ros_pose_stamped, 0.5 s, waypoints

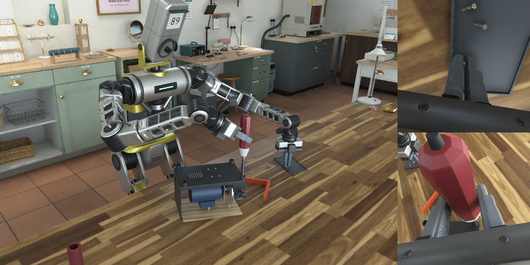R 572 -17 1069, 25 79 -56, 95 -30 0, 33. L 468 418 781, 1 0 -100, 57 82 1, 4. Base. Camera 1279 -859 1531, -69 62 -38, 67 75 0
right_pose: {position: {x: 0.5718, y: -0.0169, z: 1.0686}, orientation: {x: -0.713, y: -0.523, z: -0.376, w: 0.278}}
right_gripper: {position: 0.0334}
left_pose: {position: {x: 0.4677, y: 0.4180, z: 0.7810}, orientation: {x: 0.297, y: 0.955, z: 0.003, w: 0.003}}
left_gripper: {position: 0.0042}
base: {forward: 0.0000, left: 0.0000, turn_left: 0.000}

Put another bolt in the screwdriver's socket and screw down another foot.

right_pose: {position: {x: 0.5708, y: -0.0163, z: 1.0690}, orientation: {x: -0.712, y: -0.523, z: -0.377, w: 0.278}}
right_gripper: {position: 0.0236}
left_pose: {position: {x: 0.4745, y: 0.4285, z: 0.7779}, orientation: {x: 0.297, y: 0.955, z: 0.002, w: 0.002}}
left_gripper: {position: 0.0070}
